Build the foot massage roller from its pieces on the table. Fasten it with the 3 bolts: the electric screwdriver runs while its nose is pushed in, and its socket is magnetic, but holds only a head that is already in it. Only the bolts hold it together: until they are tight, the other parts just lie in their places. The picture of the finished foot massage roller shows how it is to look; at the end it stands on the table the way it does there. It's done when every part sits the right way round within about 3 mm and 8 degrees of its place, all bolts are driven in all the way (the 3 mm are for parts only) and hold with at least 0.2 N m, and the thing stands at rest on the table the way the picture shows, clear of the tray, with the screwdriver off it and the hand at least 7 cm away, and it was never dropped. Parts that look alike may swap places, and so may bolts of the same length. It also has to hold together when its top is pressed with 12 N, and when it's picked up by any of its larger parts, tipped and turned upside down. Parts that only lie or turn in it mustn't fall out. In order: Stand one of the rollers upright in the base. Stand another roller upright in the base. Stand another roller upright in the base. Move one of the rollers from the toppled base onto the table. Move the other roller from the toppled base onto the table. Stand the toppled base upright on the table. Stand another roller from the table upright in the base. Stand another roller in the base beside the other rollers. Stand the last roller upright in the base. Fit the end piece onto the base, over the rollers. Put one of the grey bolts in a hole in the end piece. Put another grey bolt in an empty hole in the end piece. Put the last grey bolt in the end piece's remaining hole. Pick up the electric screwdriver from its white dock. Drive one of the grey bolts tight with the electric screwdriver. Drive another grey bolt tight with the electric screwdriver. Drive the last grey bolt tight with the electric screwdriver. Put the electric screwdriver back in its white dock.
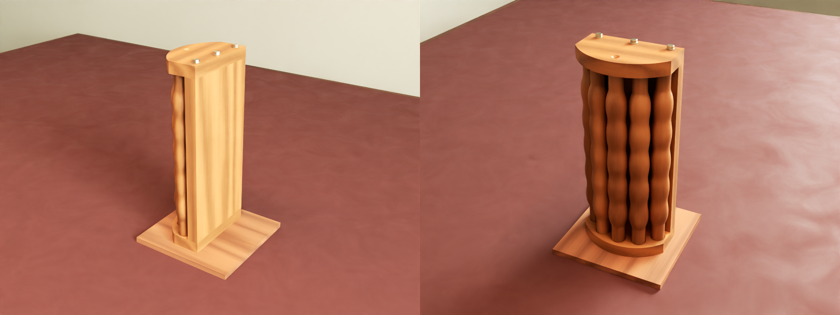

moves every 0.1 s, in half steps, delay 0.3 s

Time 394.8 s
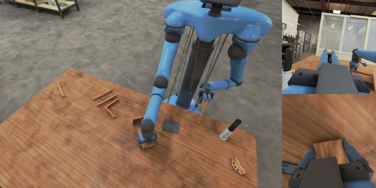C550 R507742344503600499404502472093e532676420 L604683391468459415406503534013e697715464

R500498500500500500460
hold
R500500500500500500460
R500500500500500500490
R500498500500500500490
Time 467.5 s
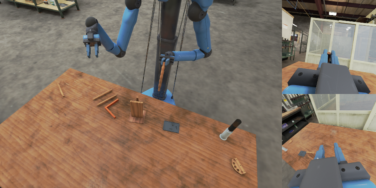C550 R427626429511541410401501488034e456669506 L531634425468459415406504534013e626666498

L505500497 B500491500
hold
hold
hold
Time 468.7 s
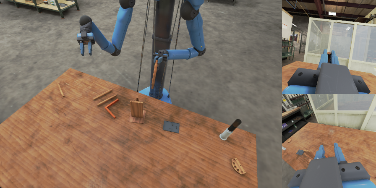C550 R418626433511541410401501488034e445669511 L522634430468459415406504534013e616666503

hold
hold
hold
hold
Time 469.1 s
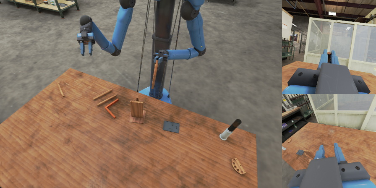C550 R418626433511541410401501488034e446669511 L523634429468459415406503534013e616666503

hold
hold
hold
hold
hold
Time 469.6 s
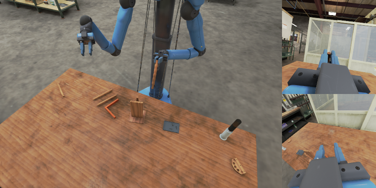C550 R418626433511541410401501488034e446669511 L523634430468459415406503534013e616666503

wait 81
R502504499 L499504498
R504512500504502500500 L496510498
R509526499510504501500 L491524496500498500500
R515540498513506501500 L485540495502496499500
R521560496520508502500 L480556491502494499500
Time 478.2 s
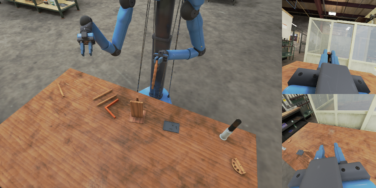C550 R419627433511543410401501489034e446669511 L522636429468459415406503534013e615667503

R526578496527510502500 L474570488502494499500
R530592495529512501500 L467582485504492500500
R533602496533514500500 L463592486504492500500
R536606497535516499500 L462596484503492498500
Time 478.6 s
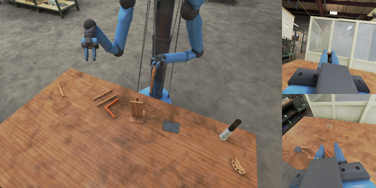C550 R422638432506553416400501494034e451671512 L518645428471459414405504531013e612669501

R537604495534516498500 L465598482505492497500
R537604495534514498500 L466594484506492499500
R537602495536514497500 L467586485504492500500
R537600495535514495500 L473572486504494500500
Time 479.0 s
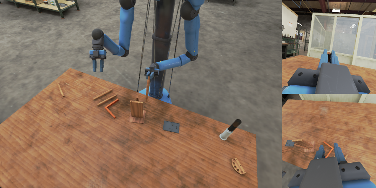C550 R430661431498573431400501505034e462675516 L510666424475461411403503525013e601674497

R539600494533514493500 L479558489504496500500
R537596495532514494500 L485542495502496499500
R534588498529512494500 L490524499
R529574498526510493500 L496512500
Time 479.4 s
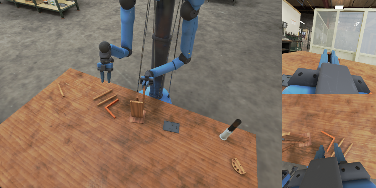C550 R439687429494590456402502518034e469676517 L503685421480464409402503520013e585677492

R523558500520508494500
R516540499514506496500
R510526501510504496500
R506512501
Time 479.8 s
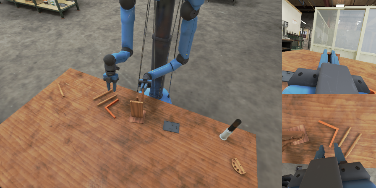C550 R446704429495597476404502526034e470675514 L501689421481465408402503519013e582678491

hold
hold
R500500500
hold
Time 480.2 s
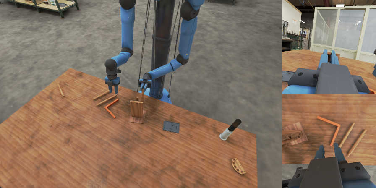C550 R447707429496598480404502528034e470675513 L501689421481465408402503519013e582678491

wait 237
L500500500
L501502497
L501504494
L501506490
L503508486
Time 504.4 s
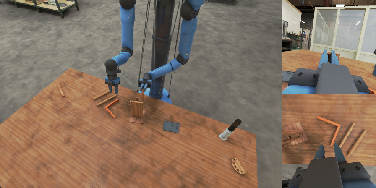C550 R447708429496598480404502528034e470675513 L501689420481465408402503519013e582678491

L502510485
L503510486
L503510489
L502508492
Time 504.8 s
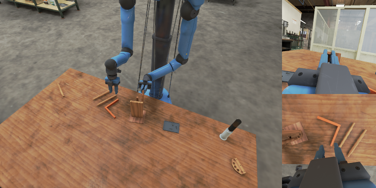C550 R447708429496598480404502528034e470675513 L502691417481465408402503519013e581678491

L501506494
L501504497
L500504500
hold
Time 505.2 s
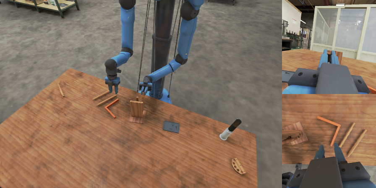C550 R447708429496598480404502528034e470675513 L502693415481465408402503519013e579678491

L499500503
L500500504
hold
L500500500503500501500
